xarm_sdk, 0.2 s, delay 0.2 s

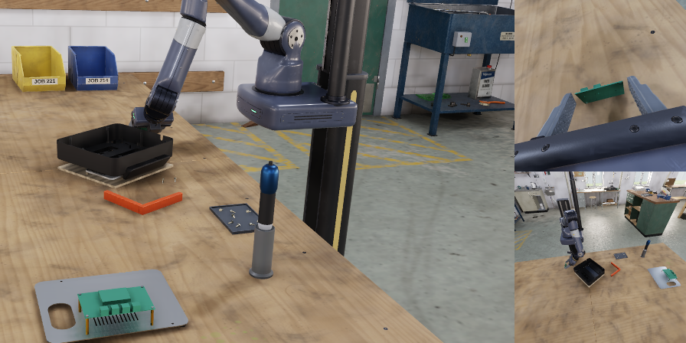R 472 -36 34, -2 -79 -61, -100 2 0, 76. Base. Camera 1053 1991 664, -40 -85 -33, -91 40 8
arm.set_servo_cartesian([472.0, -36.4, 33.7, 179.9, -52.5, -91.2])
arm.set_gripper_position(588)
base.move(0.0, 0.0, 0.0)

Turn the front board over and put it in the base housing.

arm.set_servo_cartesian([472.2, -36.6, 33.6, 179.8, -52.6, -91.0])
arm.set_gripper_position(491)
base.move(0.1, -0.2, 0.0)
